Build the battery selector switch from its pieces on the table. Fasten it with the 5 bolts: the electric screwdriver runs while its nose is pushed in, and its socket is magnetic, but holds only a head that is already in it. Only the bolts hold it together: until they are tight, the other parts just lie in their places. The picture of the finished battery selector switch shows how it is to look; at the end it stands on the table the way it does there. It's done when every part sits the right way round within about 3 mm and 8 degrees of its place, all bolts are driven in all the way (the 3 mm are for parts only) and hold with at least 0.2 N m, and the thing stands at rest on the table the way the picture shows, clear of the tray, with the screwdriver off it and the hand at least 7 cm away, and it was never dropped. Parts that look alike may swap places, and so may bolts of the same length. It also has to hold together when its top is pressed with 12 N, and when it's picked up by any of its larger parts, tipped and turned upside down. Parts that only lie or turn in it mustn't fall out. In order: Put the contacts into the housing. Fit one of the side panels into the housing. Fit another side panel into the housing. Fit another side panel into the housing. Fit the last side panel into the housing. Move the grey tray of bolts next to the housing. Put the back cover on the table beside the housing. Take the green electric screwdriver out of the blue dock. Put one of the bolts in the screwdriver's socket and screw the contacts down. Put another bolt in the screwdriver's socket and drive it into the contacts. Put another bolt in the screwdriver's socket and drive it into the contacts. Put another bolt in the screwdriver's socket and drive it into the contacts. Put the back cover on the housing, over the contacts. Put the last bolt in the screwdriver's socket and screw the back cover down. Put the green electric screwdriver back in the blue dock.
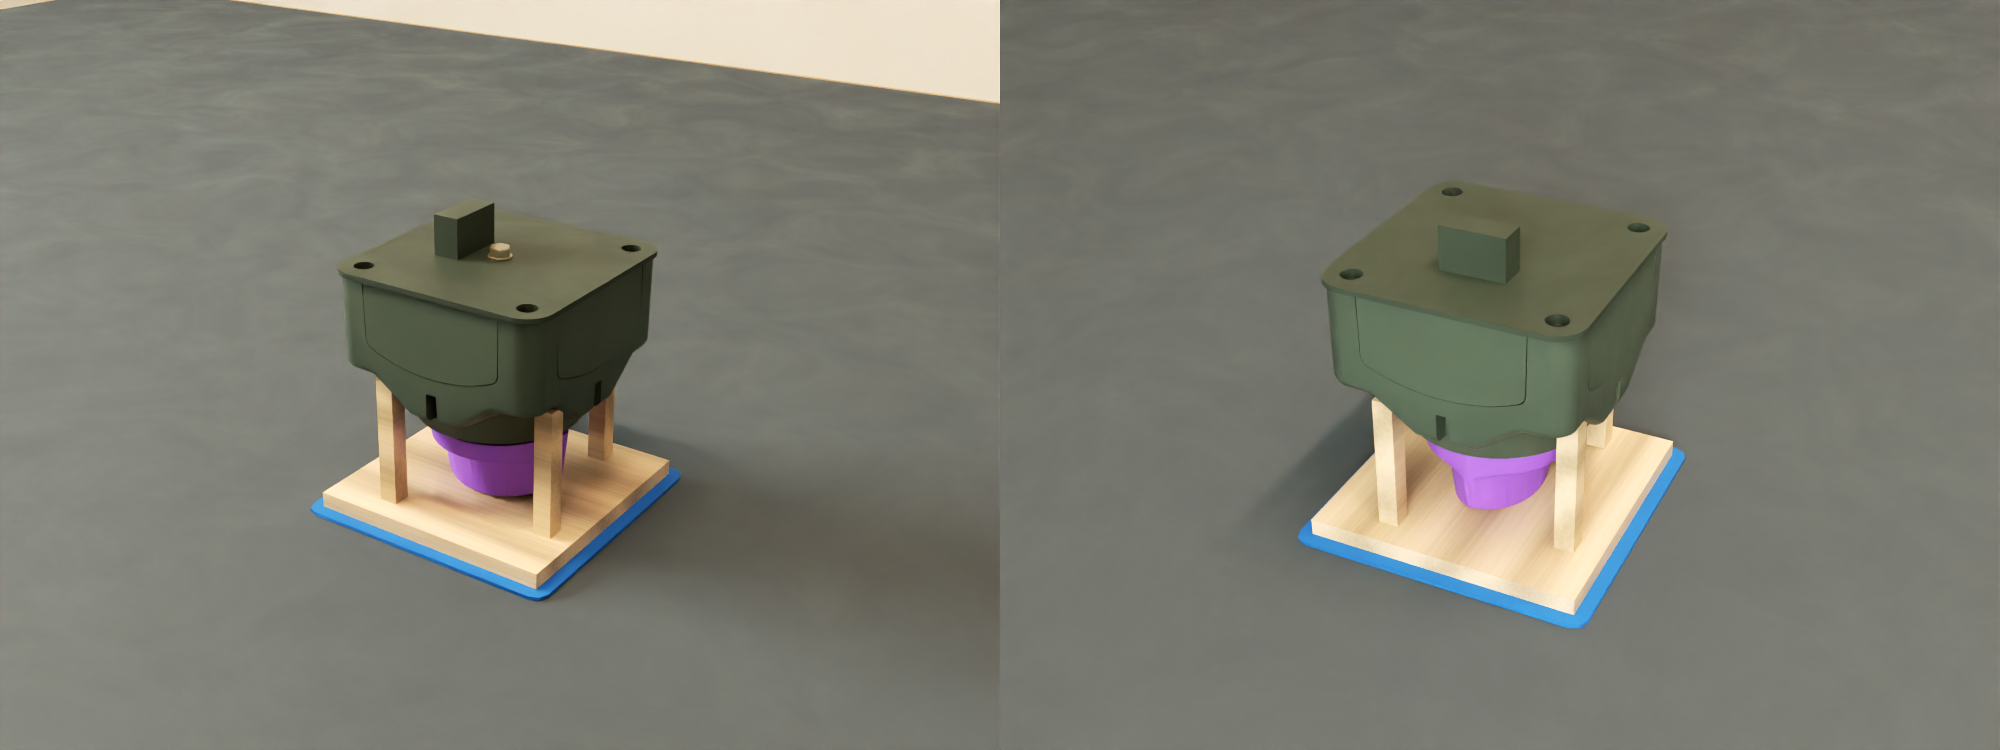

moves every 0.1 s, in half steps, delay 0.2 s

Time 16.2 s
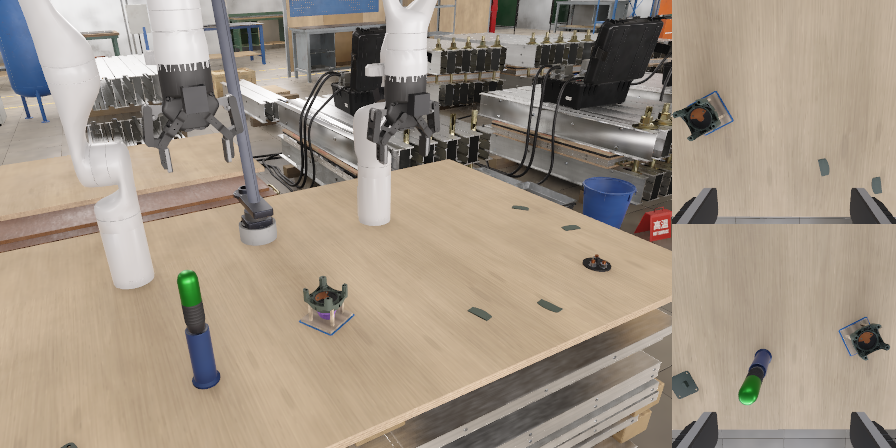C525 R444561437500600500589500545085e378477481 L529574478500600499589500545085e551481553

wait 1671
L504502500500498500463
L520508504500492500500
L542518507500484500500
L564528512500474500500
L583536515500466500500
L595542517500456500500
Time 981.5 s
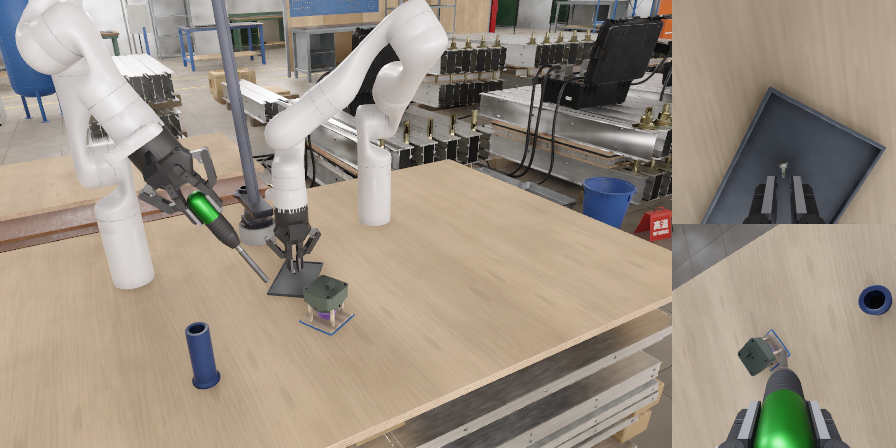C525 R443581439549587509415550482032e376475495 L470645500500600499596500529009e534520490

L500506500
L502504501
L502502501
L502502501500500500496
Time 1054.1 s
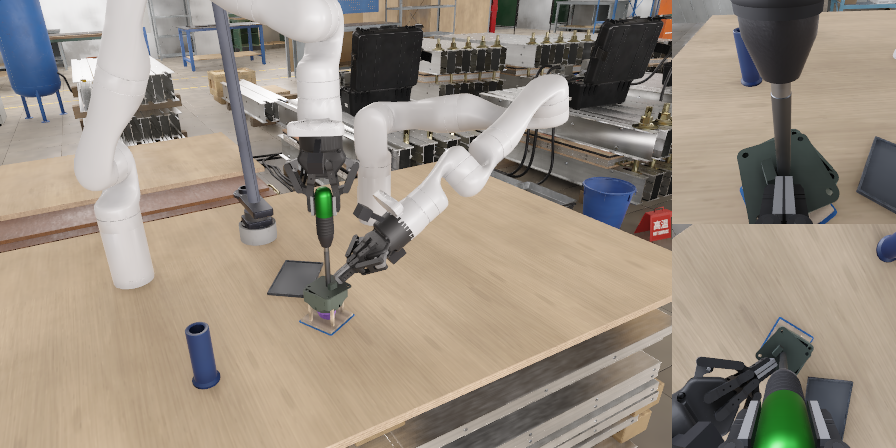C525 R491589458500600499400500508032e421486486 L498628461422554467462501592000e617562536

R499498502
R499496502
R500492500
R500490500
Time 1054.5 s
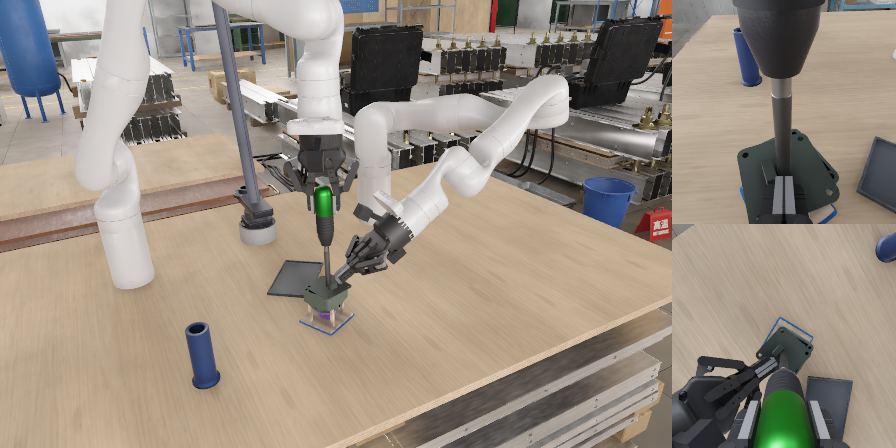C525 R491589458500600499400500508032e421486486 L498628461422554467462501592000e617562536

R500488500502500501500
R500490500
R500490500
R499490502
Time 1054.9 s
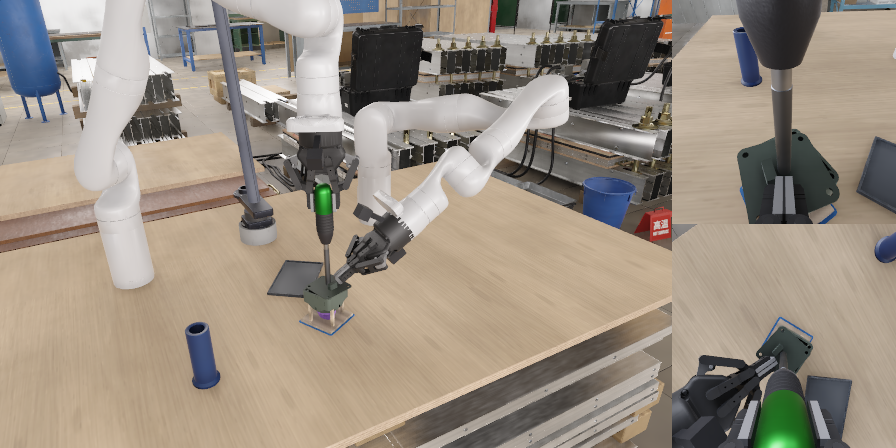C525 R491587458500600499400500508032e420486487 L498628461422554467462501592000e617562536

R499488502
R499486502
R501486498
R502486496
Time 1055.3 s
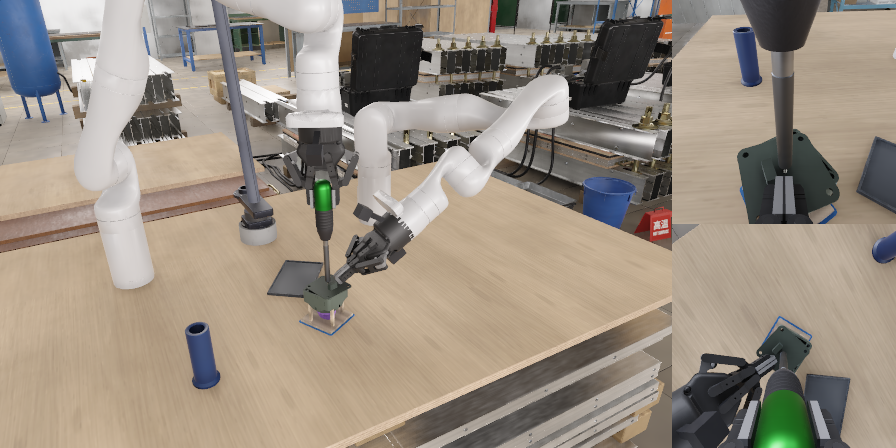C525 R491585459500600499400500508032e420486487 L498628461422554467462501592000e617562536

R501484498
R500486500
R500488500
R500492500
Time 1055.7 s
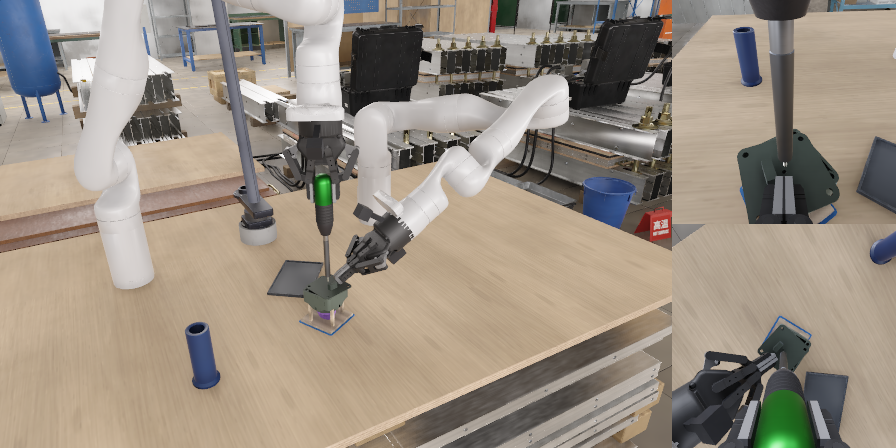C525 R491583458500600499400500508032e420486487 L498628461422554467461501592000e617562536

R500494500
hold
hold
hold
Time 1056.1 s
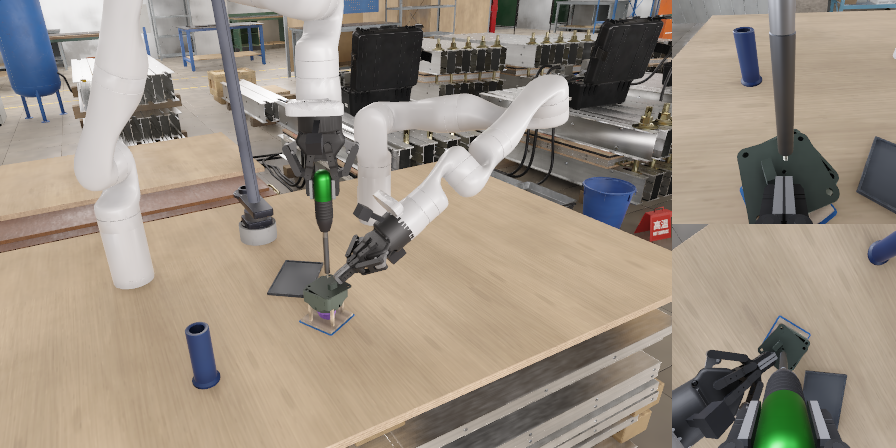C525 R491581458500600499400500508032e419486487 L498628461422554467461501592000e617562536

hold
hold
hold
hold
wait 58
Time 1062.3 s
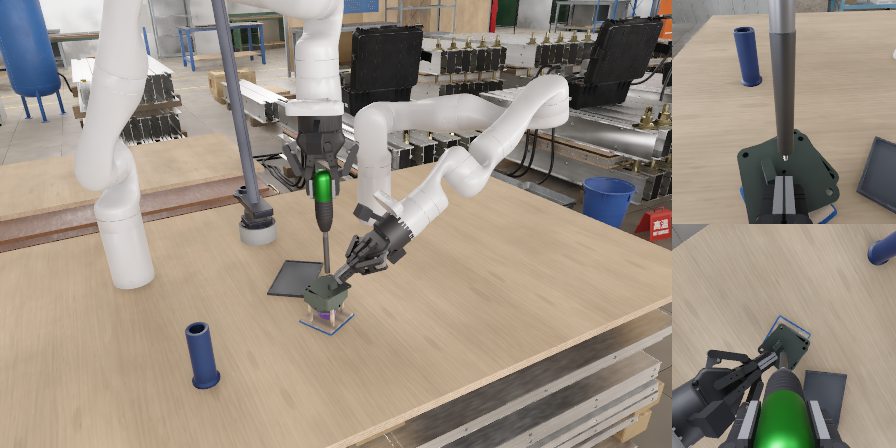C525 R491581458500600499400500508032e419486487 L498628461422554467461501592000e617562536

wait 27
R500496500 L502506501503500499504
R500494500 L504504502
R500488500 L505498503
R500478500 L507490504
R490474497499498497500 L507480504
R470476488500496491500 L510472503
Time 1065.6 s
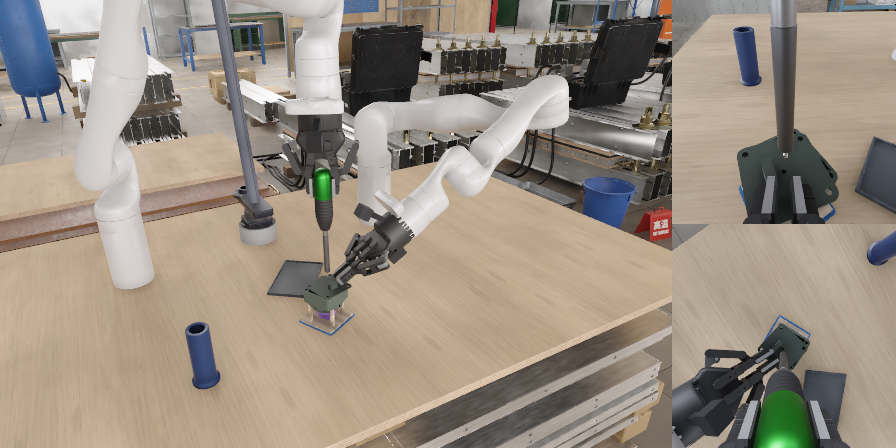C525 R491580458500600499400500508032e419486487 L498628461422554468462500592010e617562536

R446484478503492486500 L507472504496504491520
R429490468504490480500 L504476500490512476500
R424498468503488477500 L497482496487520466500e460410469
R425504471503488474500 L495486493485526460500
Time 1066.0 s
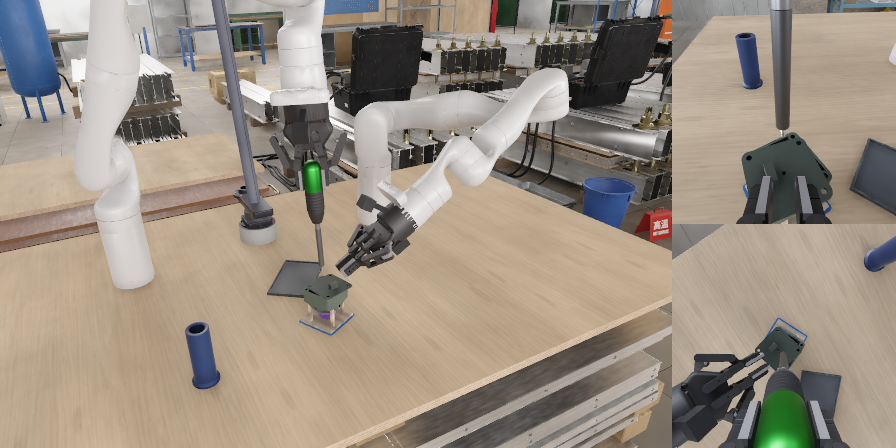C525 R485576456505600500400505505032e410482487 L500623462424556468462502593027e617557538

R432506475502488476500e412482511 L495490493486528458500
R438504476500490479500 L494492494489526462500
R447502480501490482500e441492512 L494496494491524466500
R450504482501490482500 L494496494492524468500
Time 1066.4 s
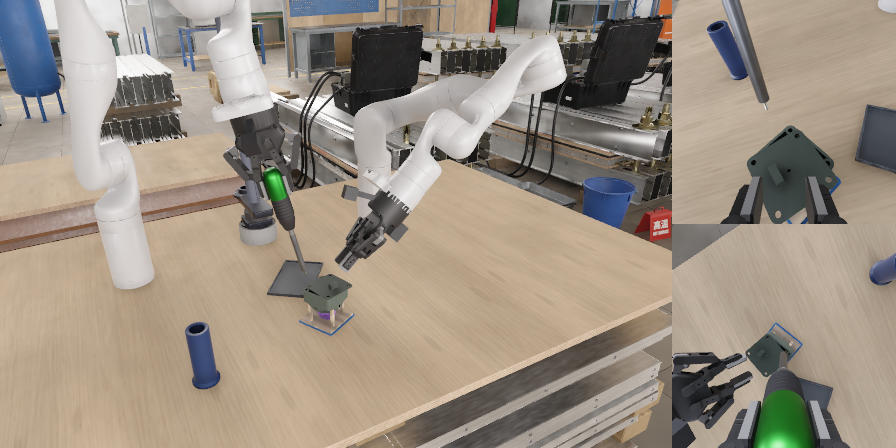C525 R468577449525597504403525495032e386476491 L499619461438574474485521597030e604534529

R451504481501492482500 L493496496493524471500
R452504479500492484500 L494496494495524472500
R452506479501492485500e476498507 L493498496496524473500
R451506481501494485500 L492498493498528470500
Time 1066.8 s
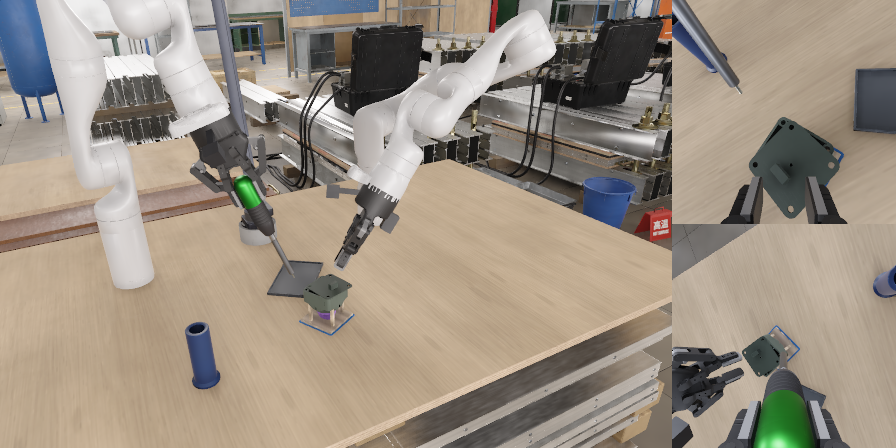C525 R459578446535593506407536489032e379475493 L498619460450584478504527596030e596527524

R446508478501494485500 L490498493498538462500
R449508477500494487500 L489498492500544459500
R461506484500496491500 L490498490503548456500
R473504490498498495500 L488500489504546459500
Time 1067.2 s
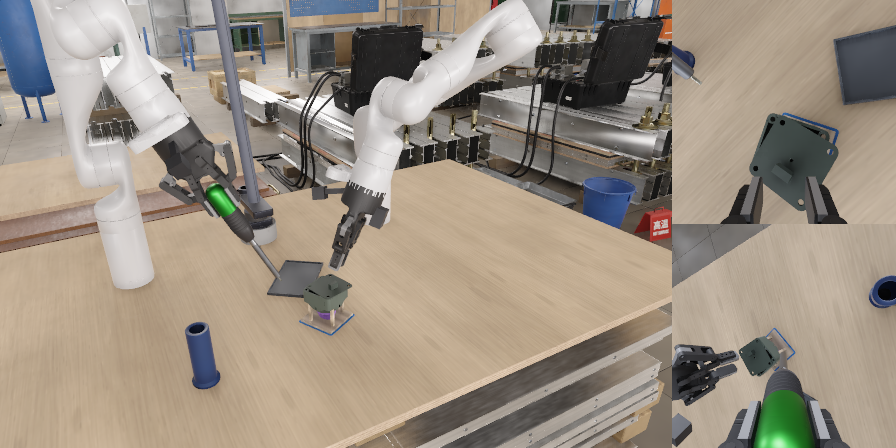C525 R448580441545589508412546485032e375475495 L496618459466593486531526591030e584521515

L487502491506540464500
L490506493508532473500
L493508496506524481500
L498508499505516487500
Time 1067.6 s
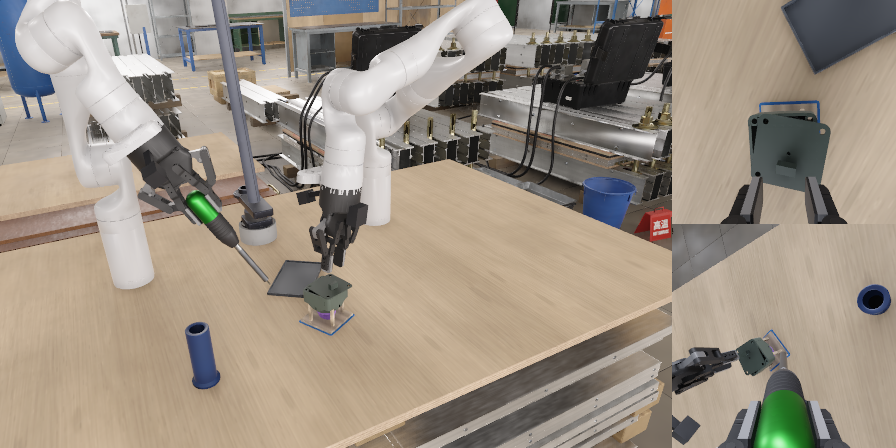C525 R442581439549587508415550483032e375475495 L493618457492600496567508574030e562519500

hold
hold
hold
hold
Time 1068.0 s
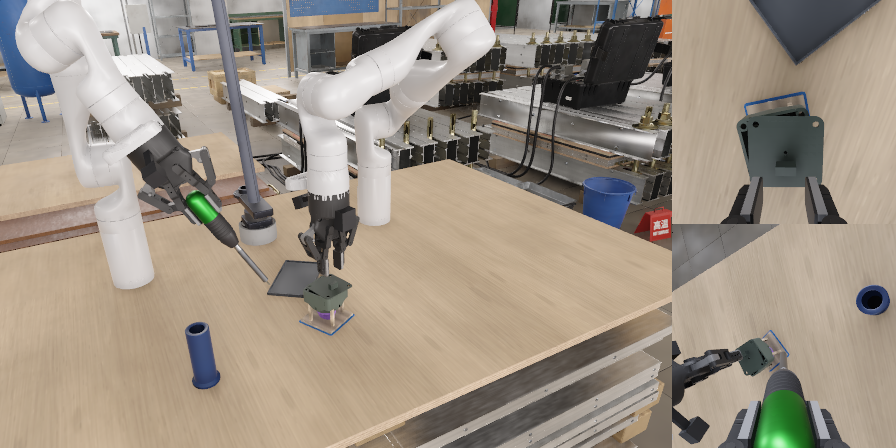C525 R442581439549587508415549482032e375475495 L493619456500600500574500567030e558520497

hold
L500500500
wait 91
L500502500
L501508498
L503516499
L503524499e505516491
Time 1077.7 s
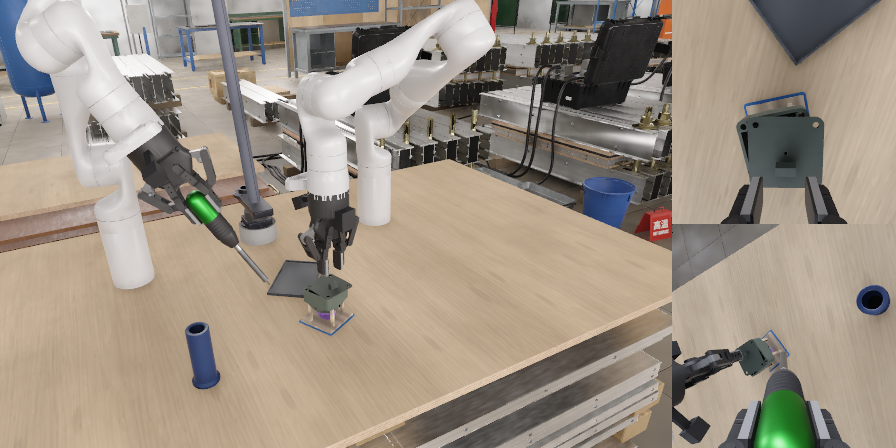C525 R442581439549587508415549483032e375475495 L493619456500600500574501568030e558520497

L503528499
L503526499
L502518501
L499512502
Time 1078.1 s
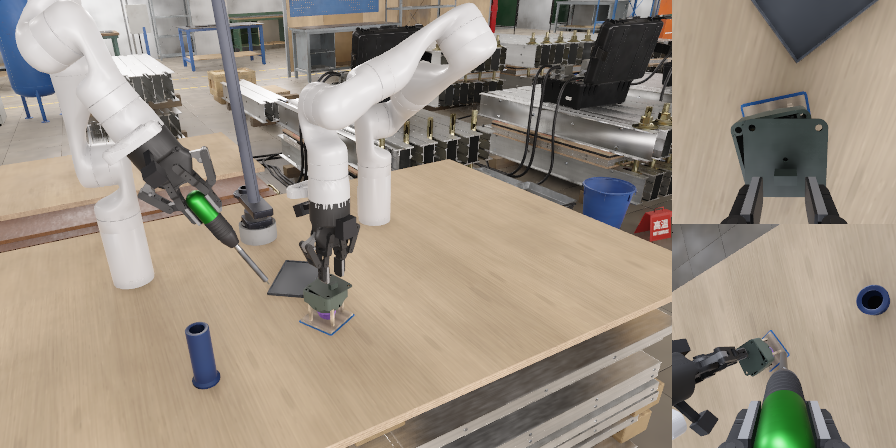C525 R442581439549587508415549483032e375475495 L493625456500600500574500568030e559523495

L500508500
L500506500
L502506501
L500506500
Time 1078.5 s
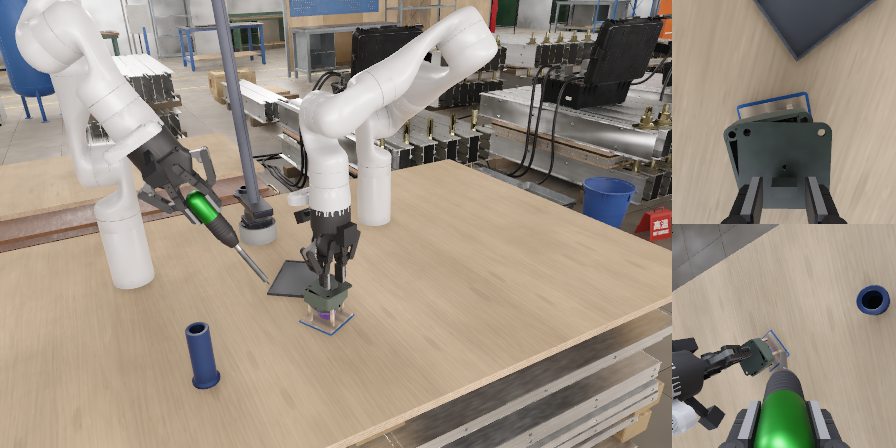C525 R442581439549587508415549483032e375475495 L493627456500600500574501568030e558524495

hold
L500502500
L500500500500500500470
hold
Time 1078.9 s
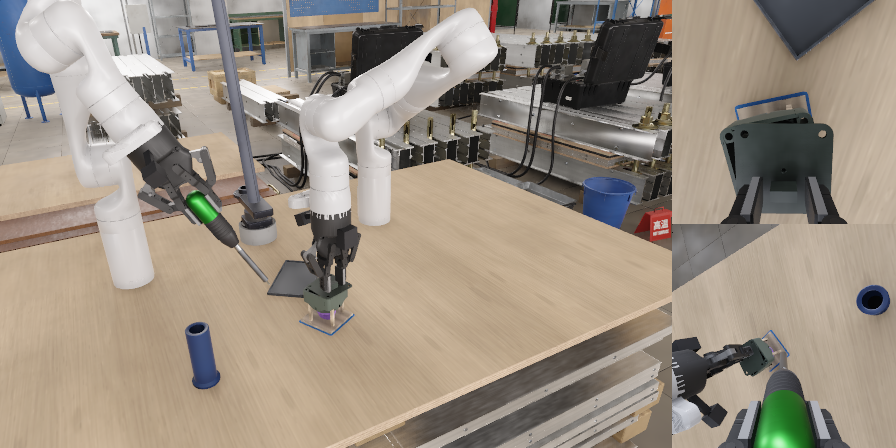C525 R442581439549587508415549483032e375475495 L493628456500600500574500568030e559525494

hold
hold
hold
hold
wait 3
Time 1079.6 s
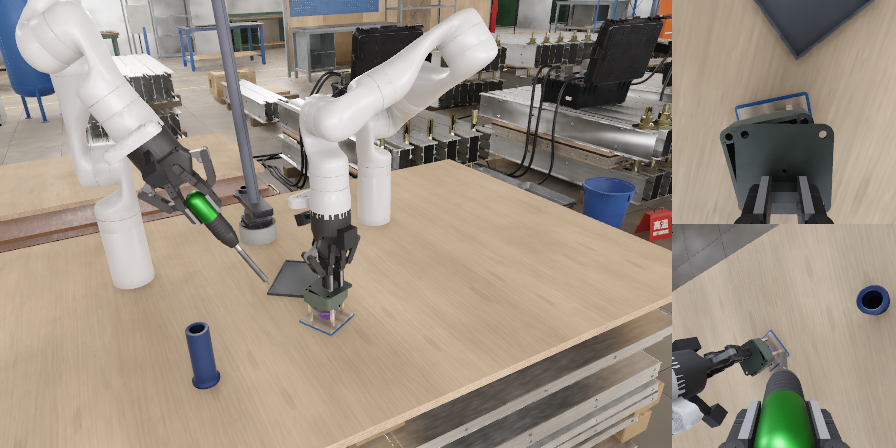C525 R442581439549587508415549483032e375475495 L493628456500600500574500568017e559525494

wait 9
L500498500
L500494500500496500500
L501490498500492500500
L501492498500486500500
L500496500500482500500
L498498499500482500500
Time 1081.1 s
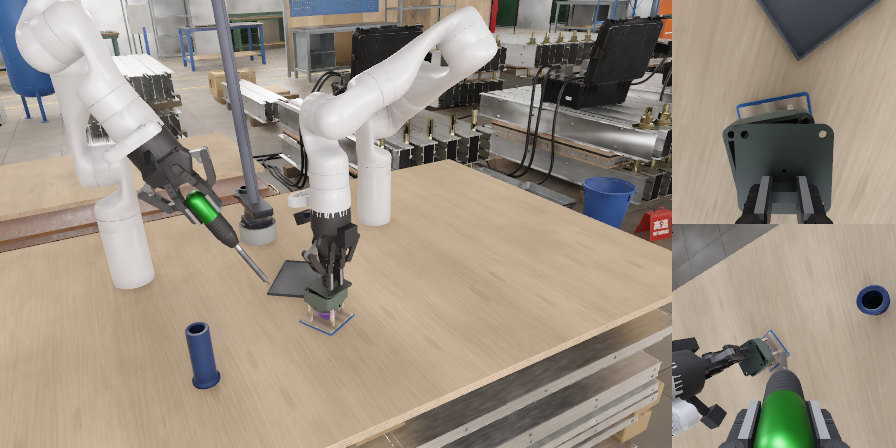C525 R442581439549587508415549483032e375475495 L494627456500600500571500570017e558523495

L498498499500484500500
L500498500500486500500
L500496500500490500500
L501496498
